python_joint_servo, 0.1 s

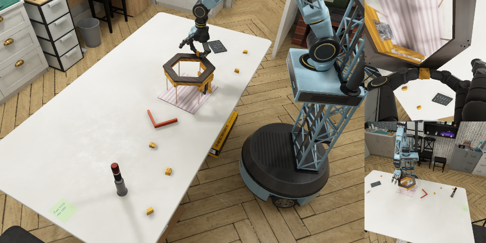R joints 3 29 -8 111 4 38 26, 674 -108 206, 4 -3 -100, 78 -62 5, 20, tips 0 -25 158, 30 113 166, 0 19 160, -30 111 167. Torso joints 506. Base. Camera 581 1306 1154, 9 -67 -73, -99 -13 0
arm.servo_j([0.049, 0.503, -0.141, 1.930, 0.066, 0.669, 0.449])
arm.gripper.move(0.020)
arm.move_thumb(0.000, -0.025, 0.158)
arm.move_index(0.030, 0.113, 0.166)
arm.move_middle(0.000, 0.019, 0.160)
arm.move_ring(-0.030, 0.111, 0.167)
torso.move(0.506)
base.move(0.000, 0.000, 0.000)

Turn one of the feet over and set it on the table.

arm.servo_j([0.078, 0.479, -0.121, 1.937, 0.093, 0.672, 0.417])
arm.gripper.move(0.006)
arm.move_thumb(0.000, -0.023, 0.157)
arm.move_index(0.030, 0.110, 0.168)
arm.move_middle(0.000, 0.016, 0.159)
arm.move_ring(-0.030, 0.111, 0.168)
